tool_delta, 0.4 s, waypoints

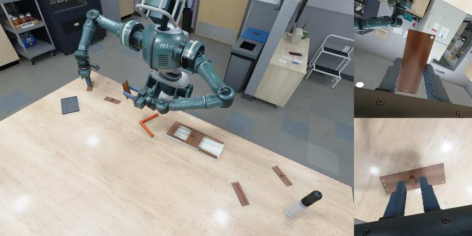R -545 825 1096, 0 100 0, 18 0 -98, 24. L -197 613 774, -87 0 49, -48 17 -86, 38. Base. Camera 1612, 6 71 70, 100 -9 0

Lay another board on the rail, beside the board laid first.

R500500509500500500500 L500500500500500500496 B500500500
